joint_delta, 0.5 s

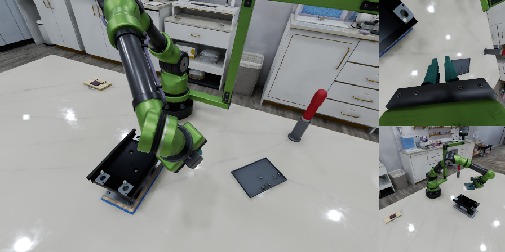R joints 8 44 47 88 -39 104 -57, 313 207 131, -58 9 -81, -72 42 56, 18. Camera 607 294 500, -70 -25 -67, -38 92 6

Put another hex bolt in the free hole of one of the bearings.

R450498549520438459424500
